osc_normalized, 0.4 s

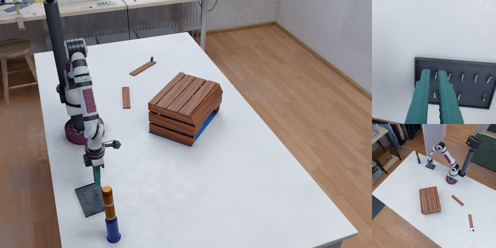R -7 -362 49, -6 5 -100, 10 -99 -5, 11. Camera -82 -1475 1144, 28 74 -61, 94 -35 2

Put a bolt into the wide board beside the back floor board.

[-0.022, -0.015, -0.117, -0.051, 0.040, -0.064, 0.73]
